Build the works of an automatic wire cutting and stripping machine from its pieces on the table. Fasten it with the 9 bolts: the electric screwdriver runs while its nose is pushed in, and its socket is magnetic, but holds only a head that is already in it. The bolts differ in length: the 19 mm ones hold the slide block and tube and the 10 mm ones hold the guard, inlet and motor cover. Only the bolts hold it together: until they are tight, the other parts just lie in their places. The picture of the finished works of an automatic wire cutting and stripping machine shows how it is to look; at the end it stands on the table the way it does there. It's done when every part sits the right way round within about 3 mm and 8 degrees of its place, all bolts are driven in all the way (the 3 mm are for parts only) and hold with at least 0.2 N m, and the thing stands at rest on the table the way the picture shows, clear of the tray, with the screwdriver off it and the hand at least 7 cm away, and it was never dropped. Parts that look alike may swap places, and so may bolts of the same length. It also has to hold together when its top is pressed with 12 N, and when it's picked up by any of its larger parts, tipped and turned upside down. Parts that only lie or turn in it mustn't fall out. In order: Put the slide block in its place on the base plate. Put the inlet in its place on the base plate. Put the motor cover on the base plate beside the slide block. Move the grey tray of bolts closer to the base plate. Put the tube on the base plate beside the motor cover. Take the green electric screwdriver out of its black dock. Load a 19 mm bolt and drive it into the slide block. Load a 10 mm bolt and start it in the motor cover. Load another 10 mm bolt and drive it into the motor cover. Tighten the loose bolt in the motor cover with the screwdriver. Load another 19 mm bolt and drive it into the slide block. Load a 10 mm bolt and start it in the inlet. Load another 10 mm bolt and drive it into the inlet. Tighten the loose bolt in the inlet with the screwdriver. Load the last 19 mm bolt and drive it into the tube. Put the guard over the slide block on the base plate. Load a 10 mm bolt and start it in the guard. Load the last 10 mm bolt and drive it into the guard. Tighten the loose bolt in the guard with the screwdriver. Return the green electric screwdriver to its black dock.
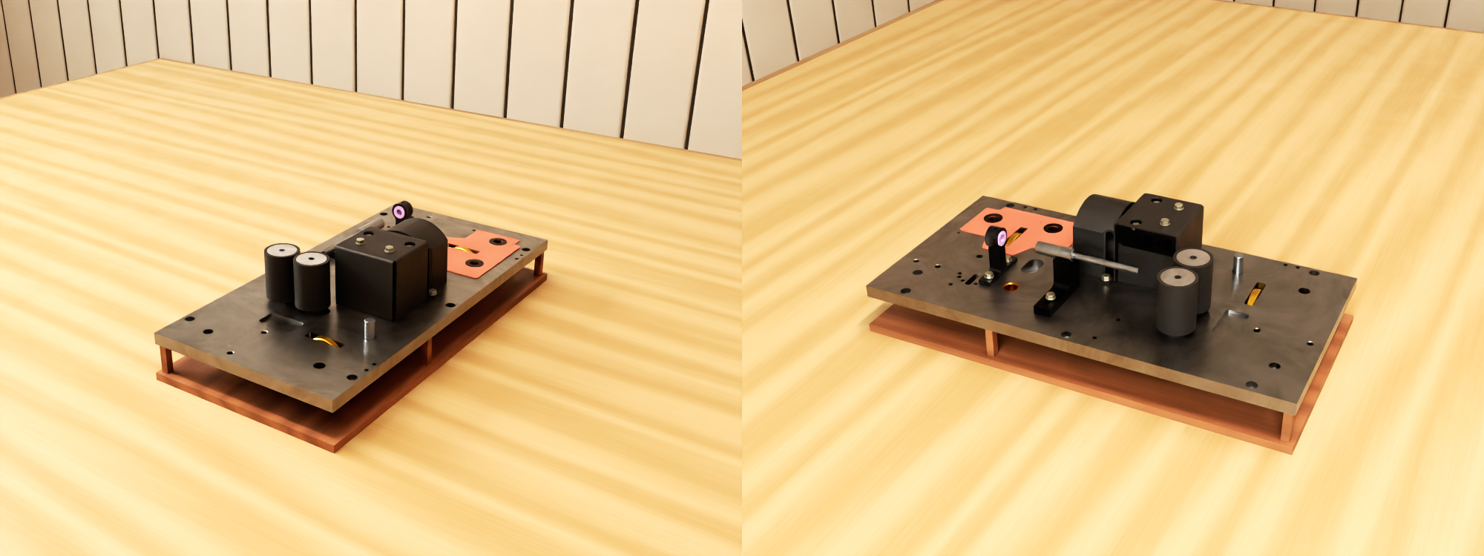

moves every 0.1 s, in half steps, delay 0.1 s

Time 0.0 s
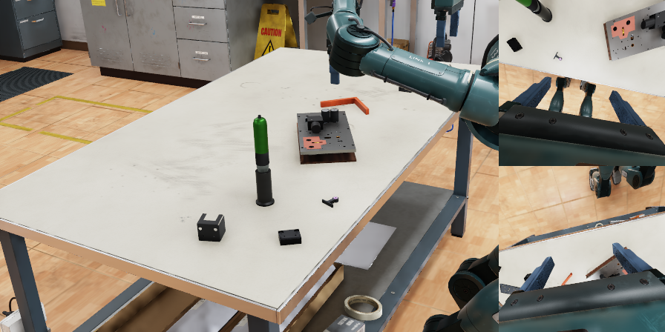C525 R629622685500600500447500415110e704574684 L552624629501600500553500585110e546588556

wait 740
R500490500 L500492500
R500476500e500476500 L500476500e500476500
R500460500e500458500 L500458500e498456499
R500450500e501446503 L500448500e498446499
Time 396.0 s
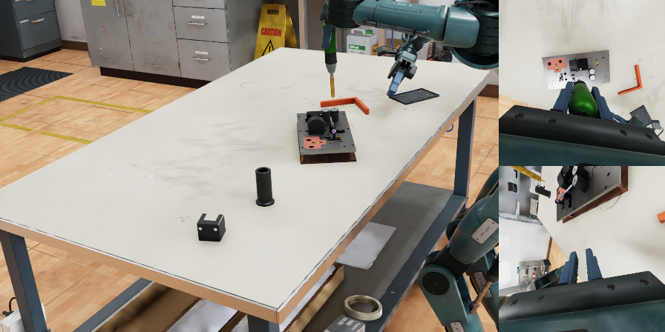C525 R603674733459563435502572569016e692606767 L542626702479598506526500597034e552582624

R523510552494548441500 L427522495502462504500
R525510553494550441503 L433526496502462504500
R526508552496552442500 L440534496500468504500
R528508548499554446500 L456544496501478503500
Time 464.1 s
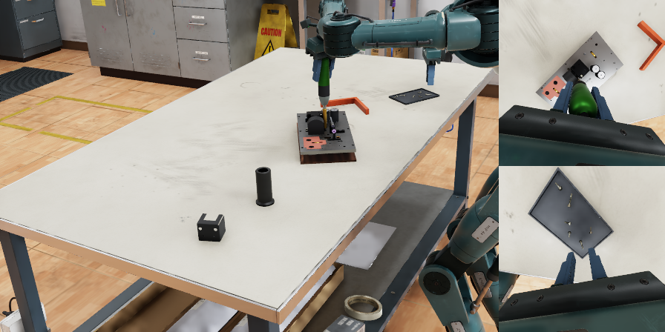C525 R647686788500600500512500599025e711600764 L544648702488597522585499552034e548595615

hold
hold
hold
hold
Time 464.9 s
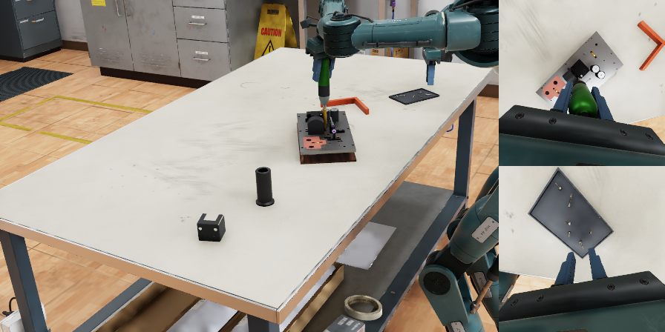C525 R647686788500600500512500599025e711600764 L544648702488597522585499552034e548595615

hold
hold
hold
hold
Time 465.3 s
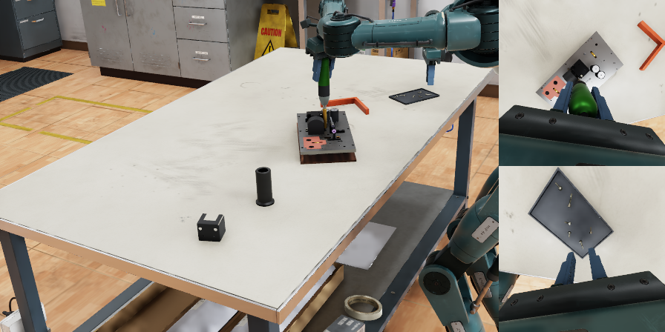C525 R647686788500600500512500599025e711600764 L544648702488597522585499552034e548595615

hold
L499496502
hold
hold
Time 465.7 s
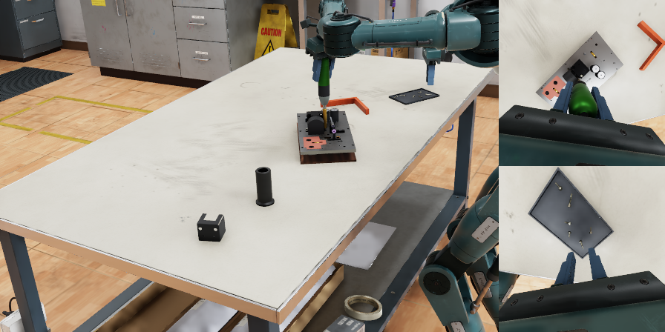C525 R647686788500600500512500599025e711600764 L544648702488597522585499552034e548595615

hold
L498500499
L500502500
L500504500
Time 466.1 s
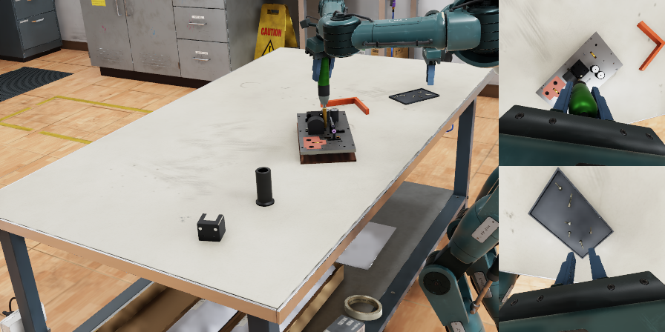C525 R647686788500600500512500599025e711600764 L544648702488597522585499552034e548595615

hold
L500500500
hold
hold
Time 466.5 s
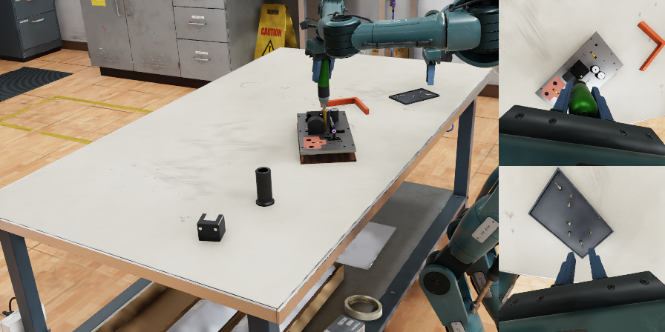C525 R647686788500600500512500599025e711600764 L544649702488597522585499552034e548596615

hold
hold
hold
hold
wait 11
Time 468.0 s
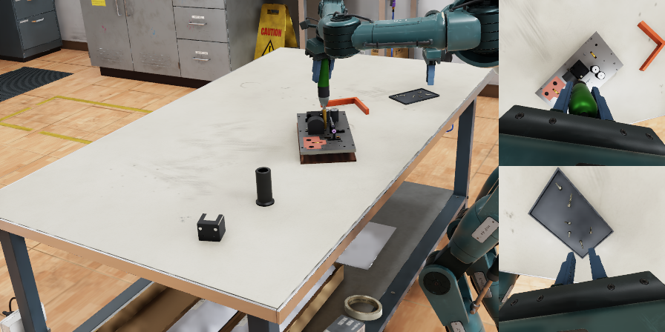C525 R647686788500600500512500599025e711600764 L544649702488597522585499552034e548596615

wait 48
R500500500500500500491
R500512500500498500500 L500500500
R502532501500494500486 L501502498
R502544504500494500500 L501506498
R502542504500496500500 L501508498
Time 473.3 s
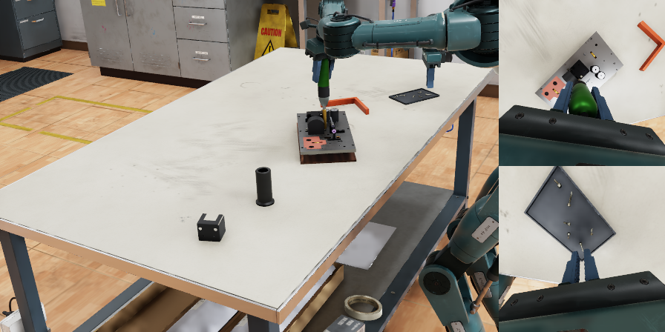C525 R647693789500600500508500600010e709602764 L544649702488597522585499552034e548596615

R502534501500496500500 L500510500
R501526498
R500514500
R500504500
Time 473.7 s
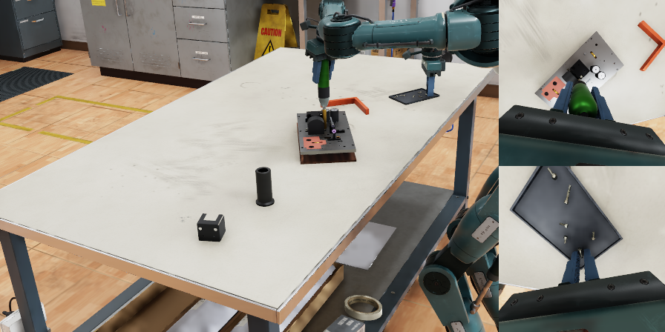C525 R647697788500600500507500600010e707604764 L544649702488597522585499553034e548596615

R500504500500500500490
L500508500
R500502500
hold
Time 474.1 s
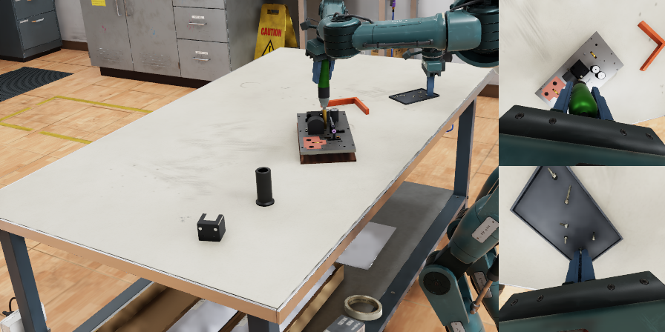C525 R647697788500600500507500600001e707604764 L544649702488597522585499552034e548596615

hold
hold
hold
hold
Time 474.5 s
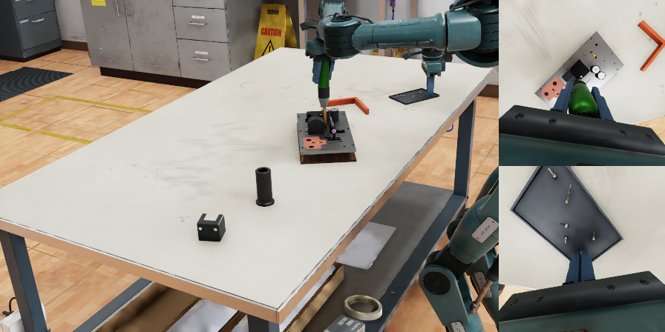C525 R647697788500600500507500600001e707604764 L544649702488597522585499553034e548596615

R499504502 L500508500
hold
hold
hold
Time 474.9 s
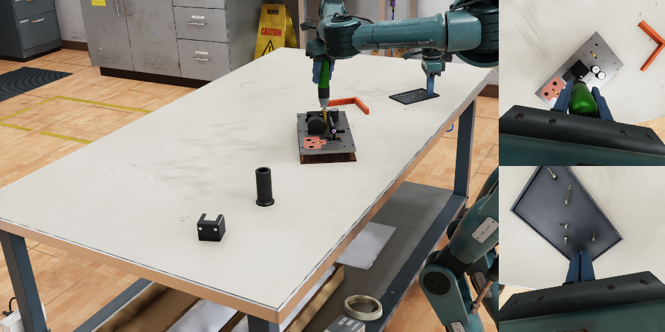C525 R647697788500600500507500600001e707604764 L544649702488597522585499553034e548596615

hold
L500508500
hold
hold
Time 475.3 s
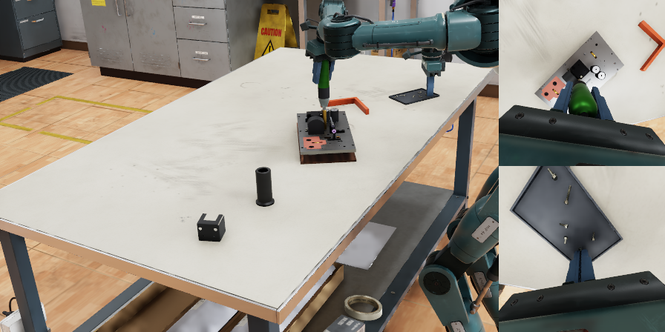C525 R647697788500600500507500600001e707604764 L544650702488597522585499553034e548596615

L500508500
hold
hold
L500508500
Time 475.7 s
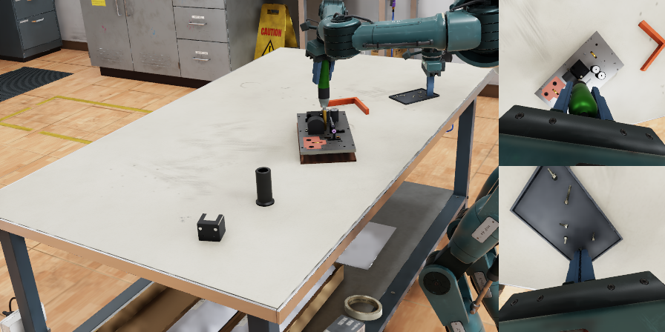C525 R647697788500600500507500600001e707604764 L544650702487597522585499553034e548596615

hold
hold
L500510500
hold
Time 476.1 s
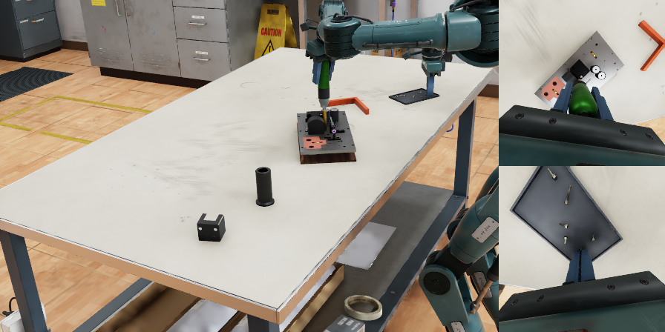C525 R647697788500600500507500600001e707604764 L544650702487597522585499553034e548596615

hold
hold
L501508498
hold
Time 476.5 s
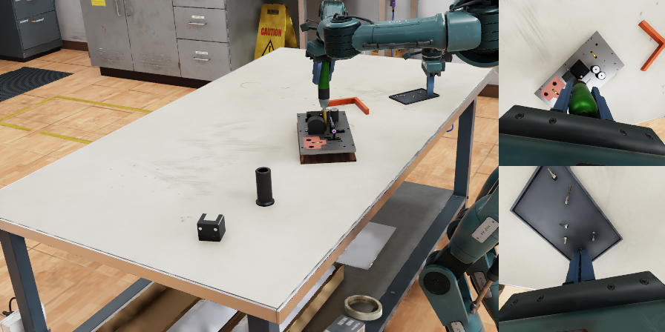C525 R647697788500600500507500600001e707604764 L544650702487597522585499553034e548596615

hold
L498508499498500499500
hold
hold
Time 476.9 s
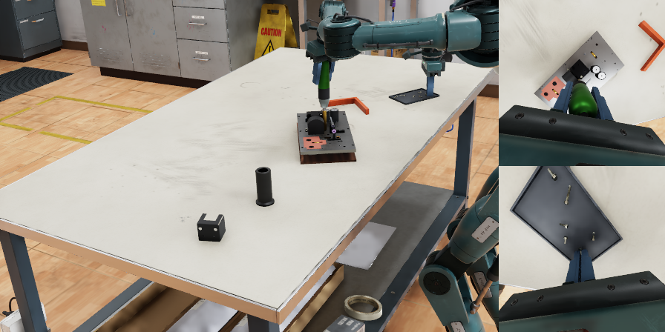C525 R647697788500600500507500600001e707604764 L544650702487597522585499553034e548596615

hold
hold
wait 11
R500502500
R500486500 L501496498
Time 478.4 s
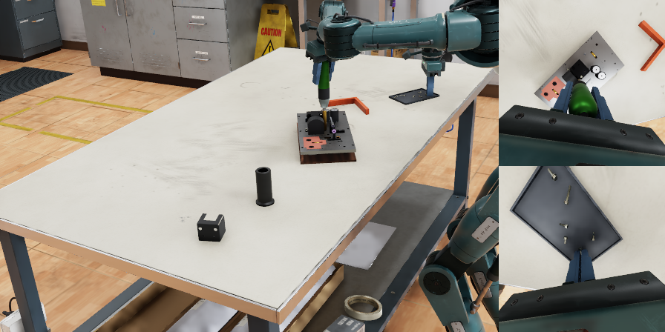C525 R647697788500600500507500600001e707604764 L544650702487597522585499553034e548596615

R498466499 L500482496
R492452491495496504500 L503462495
R483448477488488509500 L509436496
R465458452476478518500 L509422501499496502500
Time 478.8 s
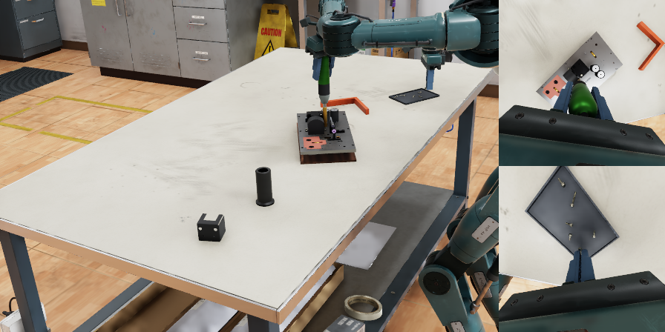C525 R645688786497600496503504600001e710601764 L545643701488597521585499553034e548593614

R447470428466470527500 L504416500500492500500
R437474413463466532500 L489422499499472497500
R433472408464466535500 L472434496498450496500
R429476406467468537500e481508505 L463456497497440498500
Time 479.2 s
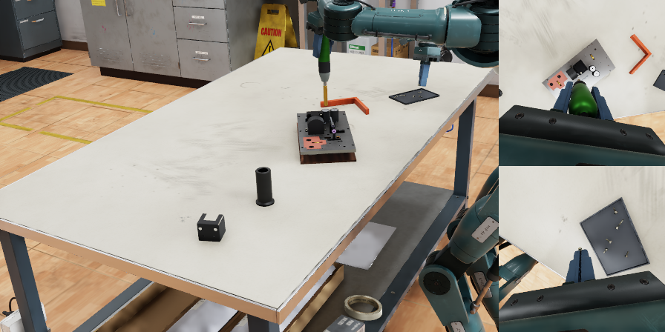C525 R630681766478591465471529591001e709602764 L541625701484597516568499573034e549584617

R427482405468470539500 L460476498498438499500
R428484404472472541500 L461494496498440499500
R431484403473474542500 L461506496499444502500
R436484403475476543500 L463518500500446504500
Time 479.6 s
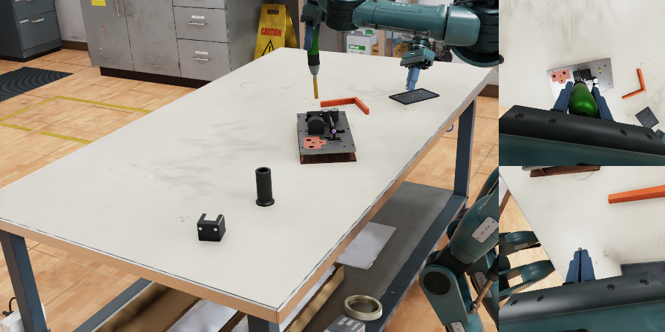C525 R617678747464574443447534578001e704606765 L534625700480598508534500594034e551582622

R441484409475478543500 L466530499500446504500
R441486411477482544500 L473540498501454503500
R436488410479484545500 L480548498502466504500
R436490410478486547500 L491554499501480503500
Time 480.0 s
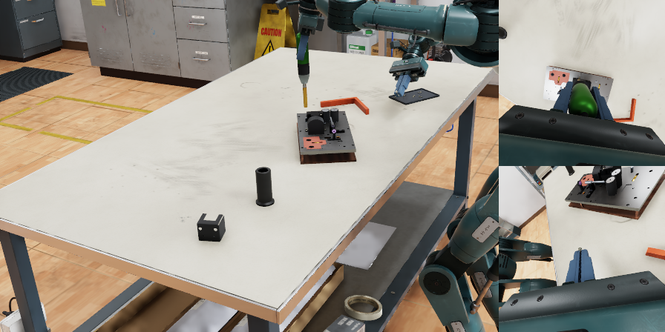C525 R603675727453549426426525563001e697617763 L527633700476597500501500600034e552585626

R440492412479488548500e457568478 L497556501500492500500
R443490419482490547500 L502552501500498500500
R447486424484492544500 L503544502
R456490436487496531500 L504526500
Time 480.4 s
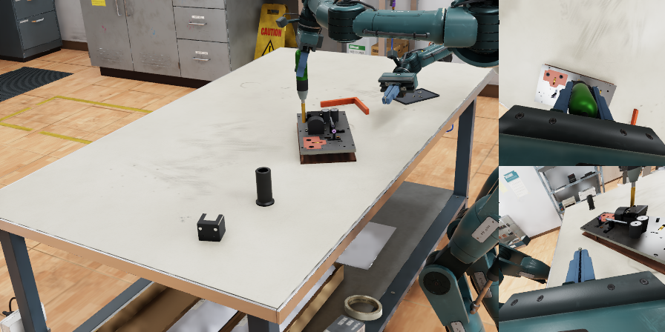C525 R590672709448520417416506554001e688632757 L527645700475597499497500600034e552591626

R467494453492498518500 L503508499
R483498474497500510500
hold
hold
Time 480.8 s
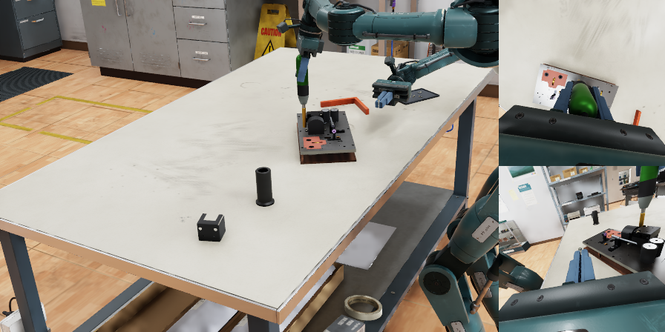C525 R586672702447512416415500553001e685637754 L527647700475597499497500600034e552592626

hold
hold
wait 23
L506500501
L511504501
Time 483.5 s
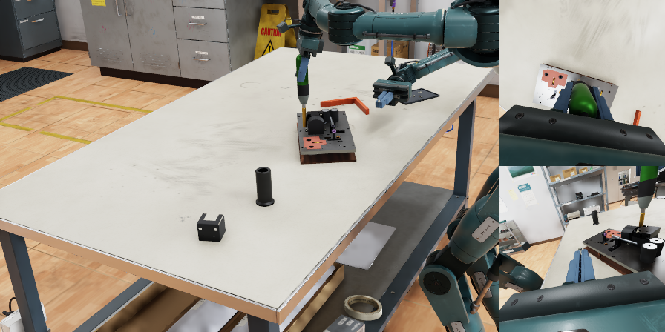C525 R586672702447512416415500553001e685637754 L528647700475597499497500600034e552592626

L509506501
L504506500
L503504499
L503504499
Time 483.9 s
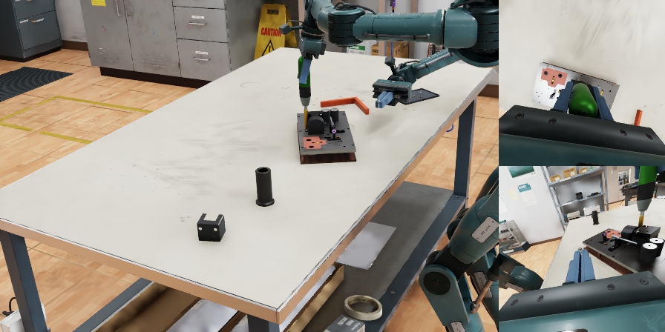C525 R586672702447512416415500553001e685637754 L529648701475597499497500600034e552592626

hold
hold
R498500499
hold
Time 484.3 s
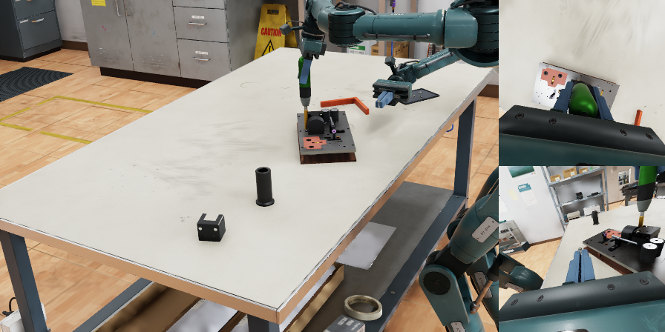C525 R586672702447512416415500553001e685637754 L529648701475597499497500600034e552592626

hold
hold
hold
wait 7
L501504498
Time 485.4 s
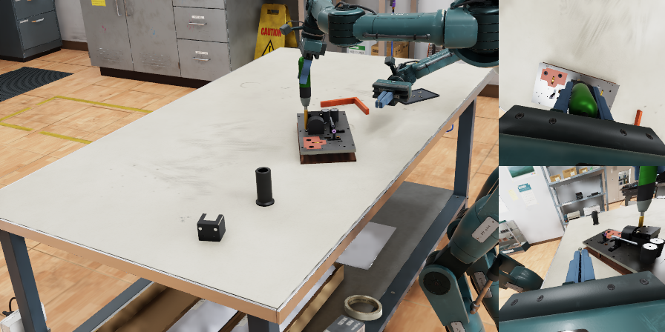C525 R586672702447512416415500553001e685637754 L529648701475597499497500600034e552593626

L501508498
L500510500
L502512501
L502512501
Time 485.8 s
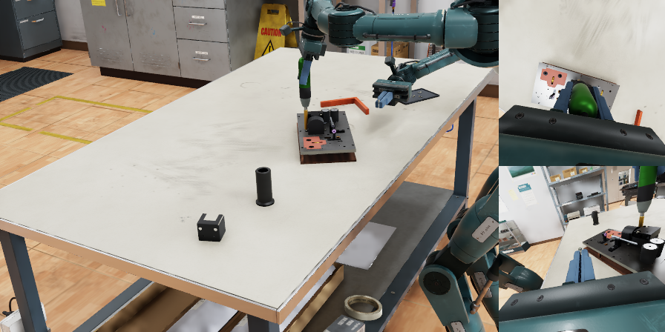C525 R586671702447512416415500553001e685637754 L529649701475597500497500600034e552593626

hold
L501508498
hold
L501506498
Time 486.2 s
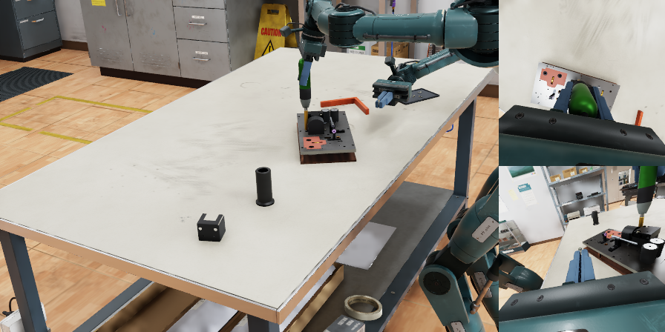C525 R586671702447512416415500553001e685637754 L529650701475597500497499600034e552593626

hold
hold
hold
L501506498
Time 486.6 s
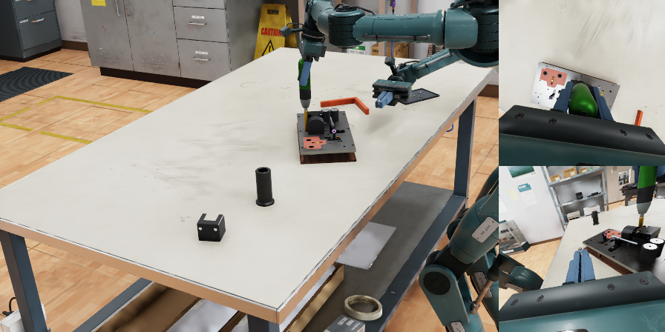C525 R586672702447512416415500553001e685637754 L529650700475597500497499600034e552593626

L501508498
hold
L500508500
hold
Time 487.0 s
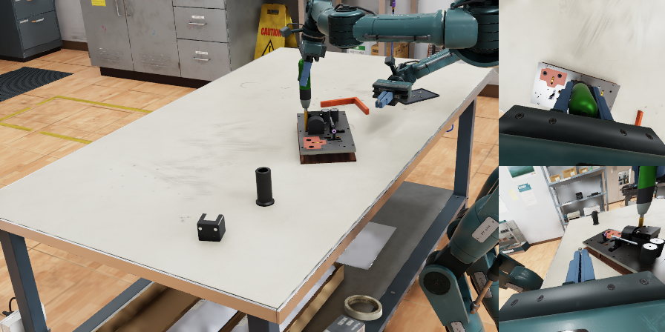C525 R586671702447512416415500553001e685637754 L529650700475597500497499600034e552593626

hold
hold
L498508499
hold
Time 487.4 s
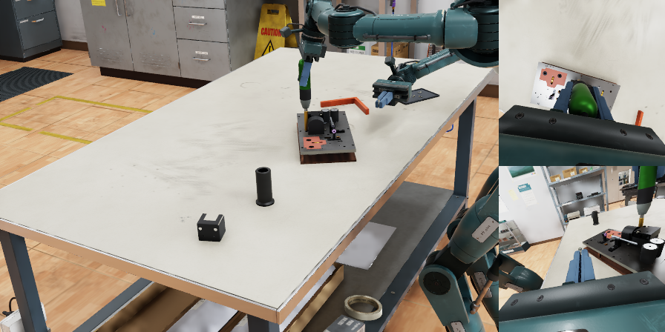C525 R586671702447512416415500553001e685637754 L529650701475597500497500600034e552594626

L500506500
hold
L501506498
hold
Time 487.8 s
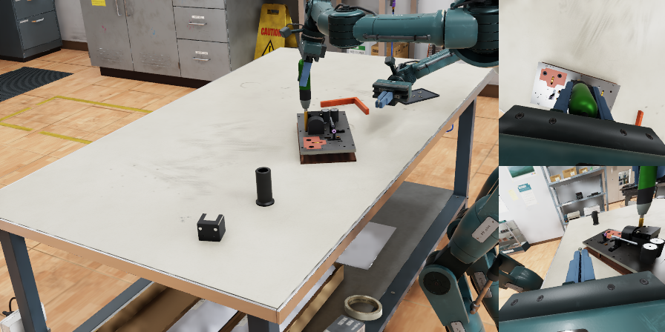C525 R586671702447512416415500553001e685637754 L529650700475597500497499600034e552594626

hold
L501508498
hold
hold
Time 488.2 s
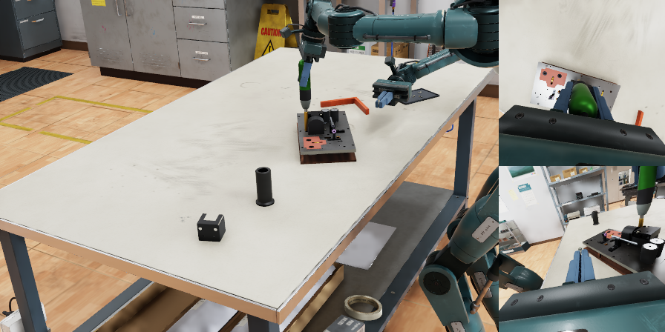C525 R586671702447512416415500553001e685637754 L529650700475597500496499600034e552594626

L501506498
hold
hold
hold
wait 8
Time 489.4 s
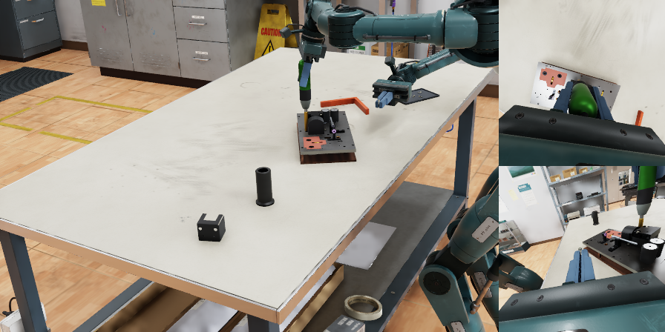C525 R586671702447512416415500553001e685637754 L529650700475597500497499600034e552594626

hold
hold
hold
hold
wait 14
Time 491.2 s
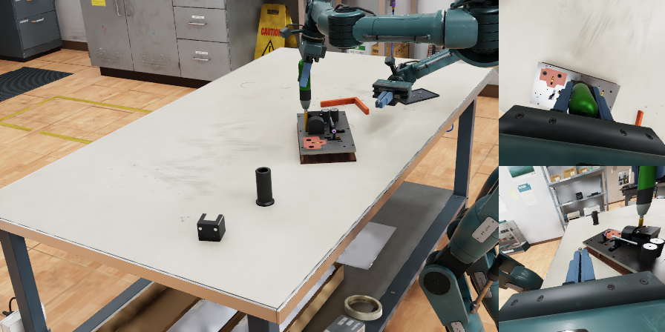C525 R586671702447512416415500553001e685637754 L529650700475597500497499600034e552594626

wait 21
L501498498
L500486500
L497472498
L492452498
L492428498500502500500
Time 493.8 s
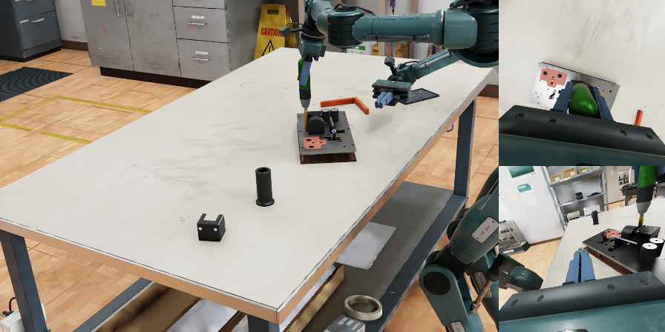C525 R586671702447512416415500553001e685637754 L528645700476597499497500600034e552591626

L495416501
L512422502499520497500
L542438508497544494500
L560456509497556494500
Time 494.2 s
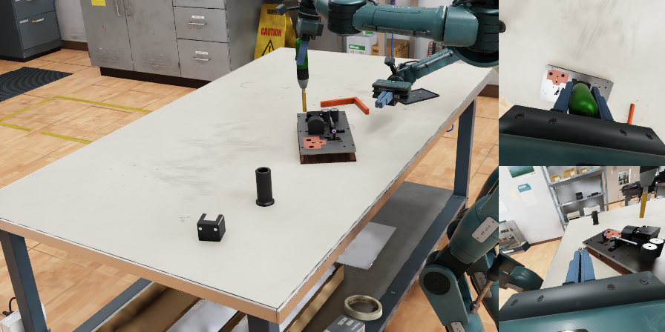C525 R586671702447512416415500553001e685637754 L532630701478598502514501599034e552583625

L568468506497558494500
L572478507499558495500
L576480509499558495500
L577482510500558496500
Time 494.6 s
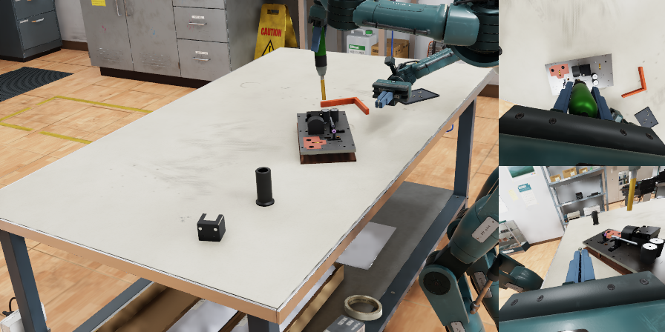C525 R586672702447512416415500553001e685637754 L545625702484598509550501587034e552581623

L580484509502558497500
L580490509502558497500
L580496509503558499500
L580498509504558500500
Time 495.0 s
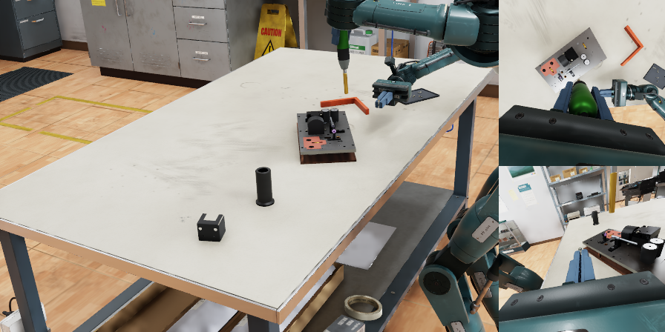C525 R586672702447512416415500553001e685637754 L565622705492598516586498552034e552582624

L579498511504558500500
L576502509506558501500
L569508505508554502500
L554512503506544501500
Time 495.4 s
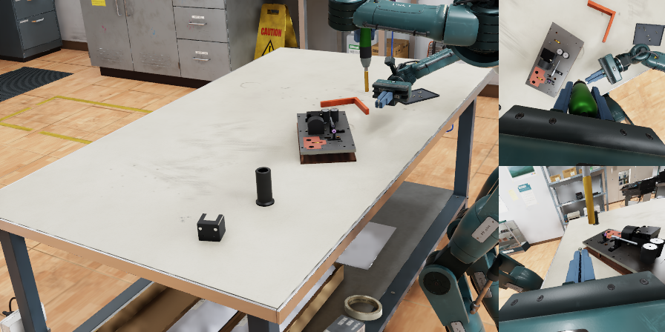C525 R586672702447512416415500553001e685637754 L579623706498597522599498515034e552584626

L535514504503530502500
L519512504502516501500
hold
hold
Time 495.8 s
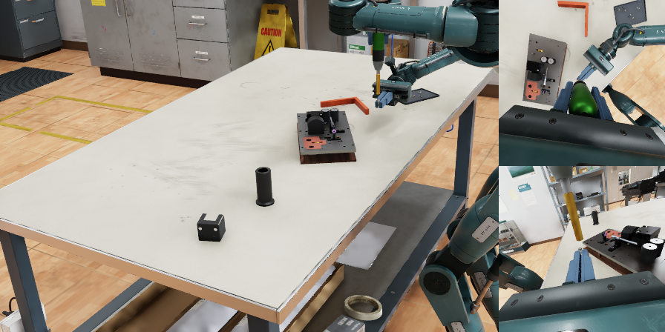C525 R586672702447512416415500553001e685637754 L586626707502597525600499496034e553586627

hold
hold
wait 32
L500504496
L500516488
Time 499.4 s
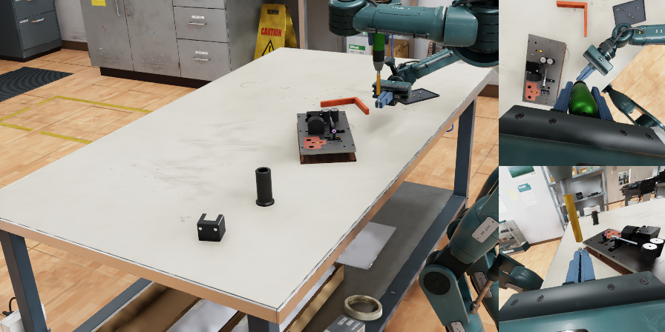C525 R586672702447512416415500553001e685637754 L586627706502597525600499496034e552586626

L500520488
R500498500 L501516494
L501508498
L499502502
